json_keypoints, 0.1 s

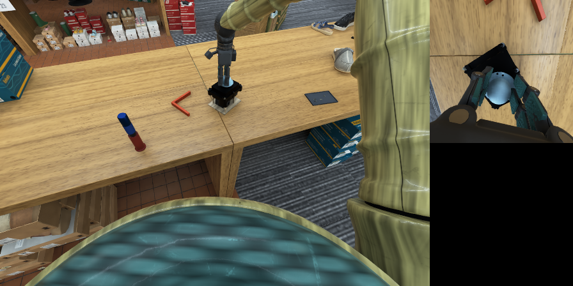R 876 5 148, 0 1 -100, 100 7 0, 45. Base. Camera 123 4 655, 59 3 -81, 6 -100 0
{"arm": {"points": [876.5, 4.3, 268.1, 843.9, 2.7, 148.1, 908.6, 7.2, 148.0]}, "base": [0.0, 0.0, 0.000]}

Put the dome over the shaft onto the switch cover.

{"arm": {"points": [875.7, 3.0, 264.8, 850.6, 1.9, 144.8, 900.4, 5.5, 144.8]}, "base": [-0.1, 0.0, 0.000]}
